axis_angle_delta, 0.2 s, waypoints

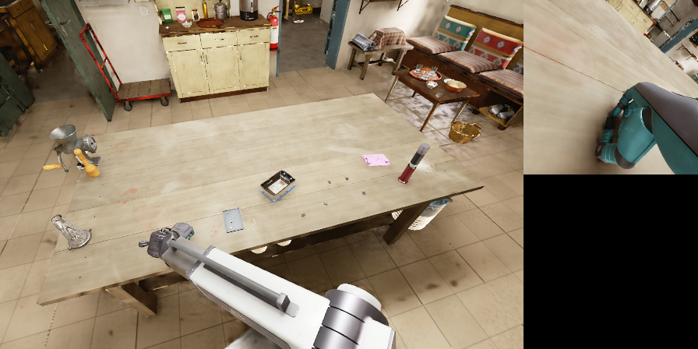R 571 341 -4, 1 0 -100, 93 -38 1, 9, tips 18 28 104, 18 67 105, 6 36 87, -9 31 79, -18 32 71. Base. Camera 30 150 905, 66 -19 -73, -27 -96 0

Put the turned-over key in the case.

position: 0.0 0.0 -0.2; rotation: 0.46 0.86 0.21 0.1; gripper: 1.0; thumb: 0.0 -0.1 0.0; index: -0.1 0.1 0.2; middle: 0.0 0.0 0.0; ring: 0.0 0.0 -0.1; little: 0.0 0.0 0.0
base: 0.0 0.0 0.0
